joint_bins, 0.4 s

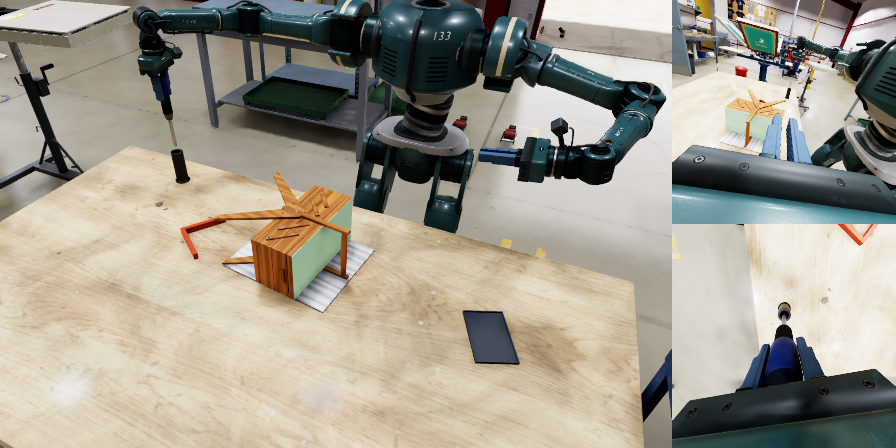R joints 101 91 -93 61 -94 97 -133, 309 -709 305, 0 1 -100, 98 21 0, 35. L joints 39 79 -46 101 -16 71 -92, 396 249 377, 0 -99 -13, -100 0 0, 9. Torso joints 462. Base. Camera 1320 324 860, -72 -33 -61, -42 91 1

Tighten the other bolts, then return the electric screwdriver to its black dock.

124 129 126 130 131 123 129 3 128 128 128 128 128 128 128 22 128 128 128 128
